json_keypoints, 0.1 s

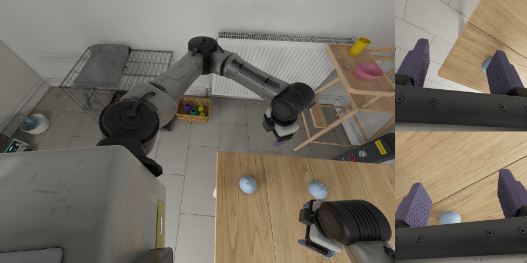R 483 20 119, 14 -10 -99, -52 -85 2, 88. L 455 308 160, 17 2 -99, 18 -98 1, 76. Base. Camera 165 66 628, 4 49 -87, 100 -8 0
{"right": {"points": [466.4, 32.3, 237.4, 510.8, 66.3, 118.3, 454.4, -25.8, 120.0]}, "left": {"points": [435.0, 305.4, 277.9, 463.9, 260.7, 160.1, 447.0, 355.3, 159.3]}, "base": [0.0, 0.0, 0.000]}

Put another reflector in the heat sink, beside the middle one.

{"right": {"points": [483.0, 28.1, 198.7, 533.4, 56.1, 80.5, 468.4, -30.1, 81.6]}, "left": {"points": [435.0, 305.6, 278.0, 463.9, 260.9, 160.2, 447.0, 355.5, 159.3]}, "base": [0.0, -0.1, 0.000]}
